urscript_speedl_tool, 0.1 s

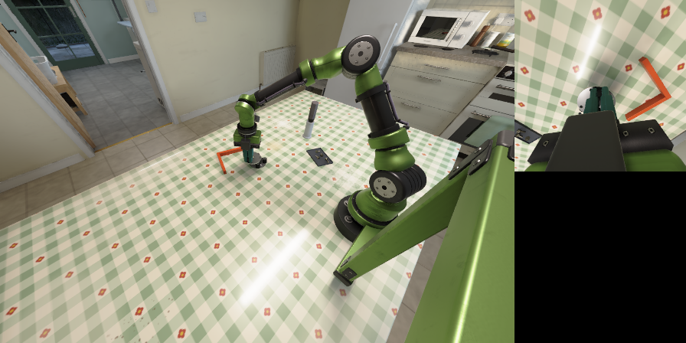R -35 469 520, 0 100 0, -99 0 17, 8. Camera 547, 0 73 69, 100 0 0

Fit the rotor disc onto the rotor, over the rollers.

speedl(in_tool([-0.017, -0.004, -0.003, 0.00, 0.01, -0.29]), a=5)
rq_move(254)
